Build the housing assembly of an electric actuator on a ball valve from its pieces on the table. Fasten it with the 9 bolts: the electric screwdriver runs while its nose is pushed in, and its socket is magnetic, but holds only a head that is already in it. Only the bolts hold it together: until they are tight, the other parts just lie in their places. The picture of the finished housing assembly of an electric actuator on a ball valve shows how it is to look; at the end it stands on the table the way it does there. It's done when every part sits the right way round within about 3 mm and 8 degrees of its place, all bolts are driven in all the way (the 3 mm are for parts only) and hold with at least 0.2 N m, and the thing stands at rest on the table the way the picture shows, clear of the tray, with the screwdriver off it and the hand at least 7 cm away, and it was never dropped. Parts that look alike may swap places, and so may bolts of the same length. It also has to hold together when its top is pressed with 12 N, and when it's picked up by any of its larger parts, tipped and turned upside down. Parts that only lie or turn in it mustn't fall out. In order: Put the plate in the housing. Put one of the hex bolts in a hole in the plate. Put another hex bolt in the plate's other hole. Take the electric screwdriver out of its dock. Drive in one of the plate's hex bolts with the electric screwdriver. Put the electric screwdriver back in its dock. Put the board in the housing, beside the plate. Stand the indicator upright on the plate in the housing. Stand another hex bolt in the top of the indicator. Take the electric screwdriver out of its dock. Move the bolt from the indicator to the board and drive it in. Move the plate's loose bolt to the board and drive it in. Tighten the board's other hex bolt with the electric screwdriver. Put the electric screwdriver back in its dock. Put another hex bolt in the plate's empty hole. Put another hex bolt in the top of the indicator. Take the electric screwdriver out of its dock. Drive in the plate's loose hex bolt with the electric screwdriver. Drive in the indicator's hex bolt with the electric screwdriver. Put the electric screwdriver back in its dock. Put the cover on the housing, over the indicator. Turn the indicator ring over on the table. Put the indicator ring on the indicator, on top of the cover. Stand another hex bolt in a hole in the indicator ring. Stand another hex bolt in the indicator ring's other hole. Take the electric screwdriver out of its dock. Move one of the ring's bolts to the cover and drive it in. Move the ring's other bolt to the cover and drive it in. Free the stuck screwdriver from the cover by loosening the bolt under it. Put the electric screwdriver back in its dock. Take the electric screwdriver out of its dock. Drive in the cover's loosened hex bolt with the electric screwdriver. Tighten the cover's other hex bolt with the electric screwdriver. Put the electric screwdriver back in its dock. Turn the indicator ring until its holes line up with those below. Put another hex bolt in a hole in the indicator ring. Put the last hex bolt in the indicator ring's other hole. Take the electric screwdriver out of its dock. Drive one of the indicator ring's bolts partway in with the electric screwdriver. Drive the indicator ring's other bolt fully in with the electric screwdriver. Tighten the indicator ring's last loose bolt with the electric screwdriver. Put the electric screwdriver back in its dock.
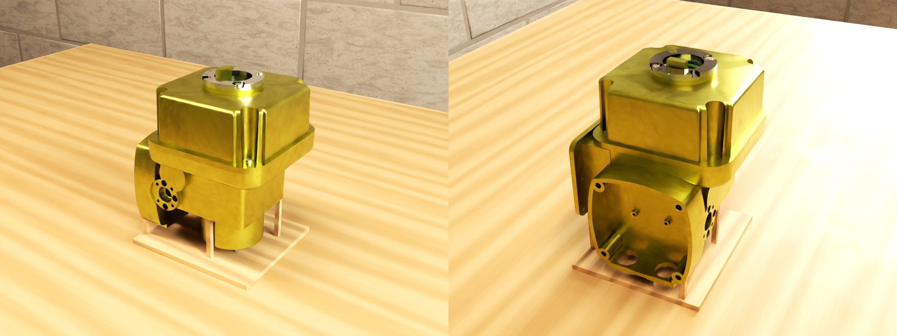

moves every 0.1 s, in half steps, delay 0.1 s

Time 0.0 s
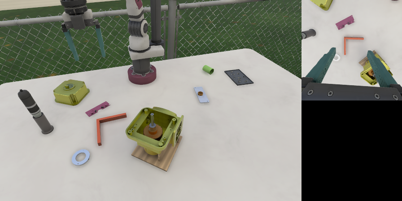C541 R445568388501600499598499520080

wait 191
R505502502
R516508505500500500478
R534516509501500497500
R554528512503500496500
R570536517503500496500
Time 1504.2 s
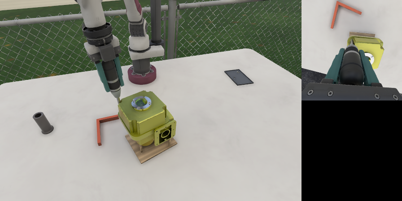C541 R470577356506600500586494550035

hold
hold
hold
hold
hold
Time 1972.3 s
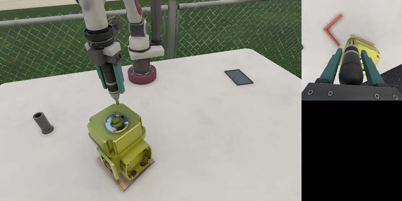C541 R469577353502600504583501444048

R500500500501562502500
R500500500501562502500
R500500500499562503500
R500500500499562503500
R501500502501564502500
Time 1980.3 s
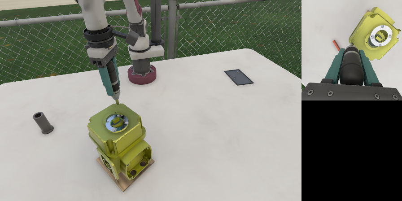C541 R469577354502600504470504405036

hold
hold
hold
hold
hold
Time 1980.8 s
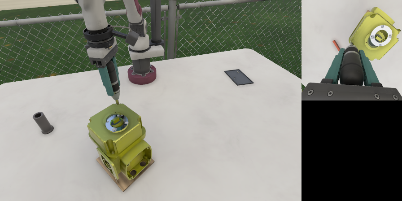C541 R469577354502600504470504405036

hold
hold
hold
hold
hold
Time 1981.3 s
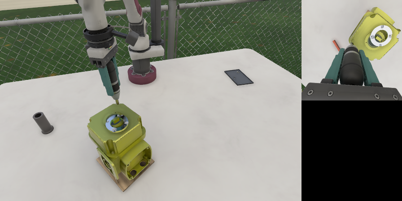C541 R469577354502600504470504405036

hold
hold
hold
hold
hold
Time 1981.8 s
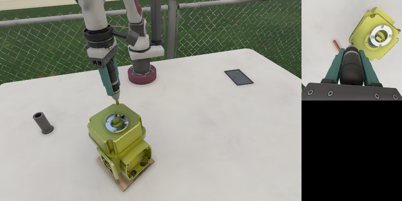C541 R469577354502600504470504405036

hold
hold
hold
hold
hold
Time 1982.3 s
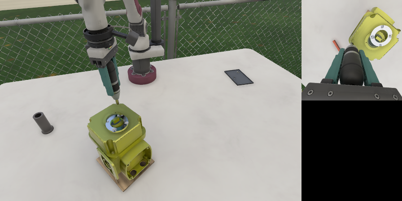C541 R469577354502600504470504405036

hold
hold
hold
hold
hold
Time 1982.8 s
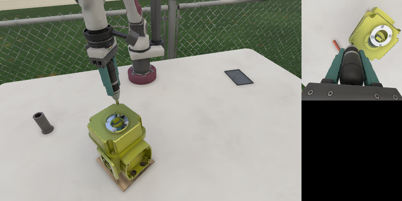C541 R469577354502600504470504405036

hold
hold
hold
hold
R500500500502500499500
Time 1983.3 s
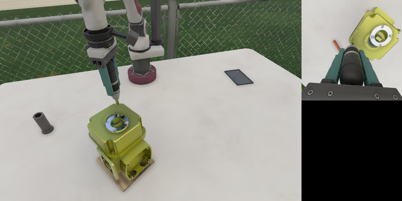C541 R469577354502600504470504405036

R500502500506500499500
R500500500508500498500
R501500502508500498500
hold
hold
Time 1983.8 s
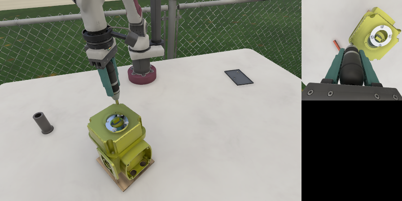C541 R469577353502600506470506405036

hold
hold
hold
hold
hold
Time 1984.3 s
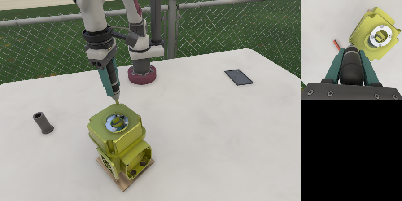C541 R469577353502600506470506405036

hold
hold
hold
hold
hold
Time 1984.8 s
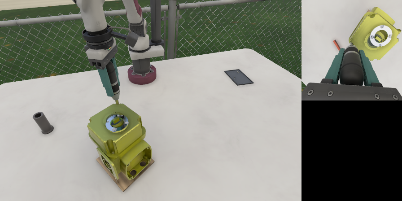C541 R469577353502600506470506405036

hold
hold
R502502504506500499500
R502504504
R500506504508500498500
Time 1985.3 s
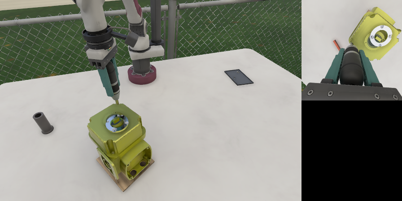C541 R469577353502600506470507405036

R500508504
R500508504
R500508504
R500510504
R500510504508500498500
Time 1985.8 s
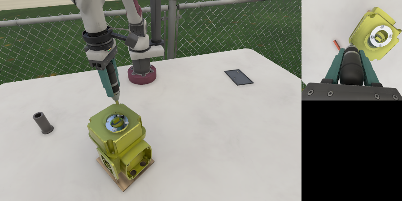C541 R469578353502600507471507405036

hold
hold
hold
hold
hold
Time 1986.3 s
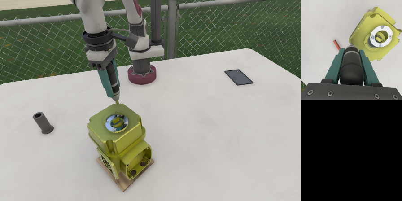C541 R469578353502600507470507405036

hold
hold
hold
hold
hold
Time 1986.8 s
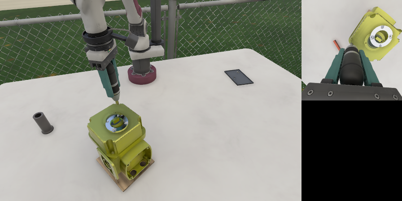C541 R469578353502600507470507405036

hold
hold
hold
hold
hold
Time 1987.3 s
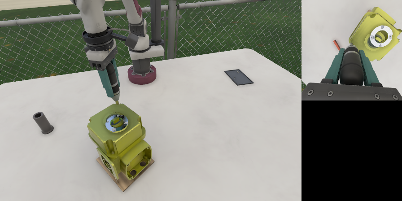C541 R469578353502600507470507405036

hold
hold
R500510504
hold
R501512506
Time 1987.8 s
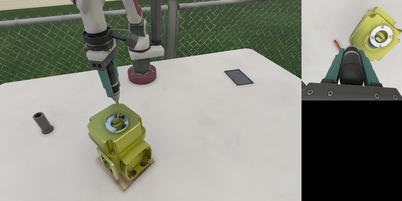C541 R469578353502600507470507405036

R503514505
R502514504510500497500
R502516504
hold
R503516505510500497500
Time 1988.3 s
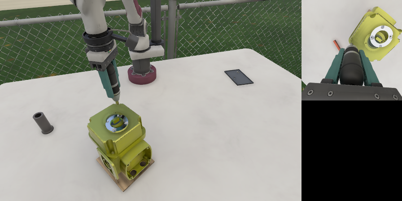C541 R469578353502600507470507405036

hold
hold
hold
hold
hold
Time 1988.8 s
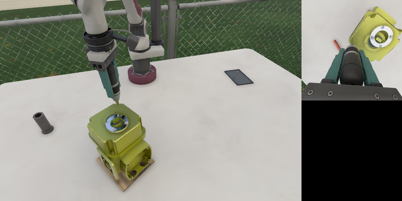C541 R470578353502600507470507405036

hold
hold
hold
hold
hold
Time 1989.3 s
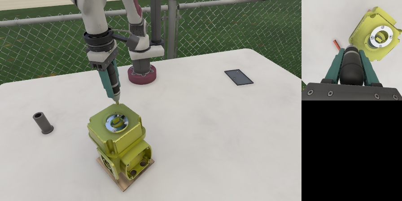C541 R470578353502600507470507405036

hold
hold
R500518504
R500518504512500496500
R500518504514500497500
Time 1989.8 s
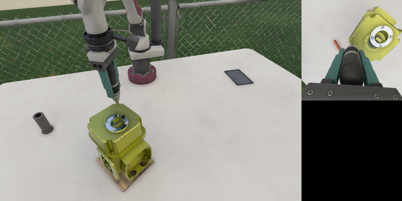C541 R470578353502600507470507405036

R500520504516500496500
hold
hold
hold
hold
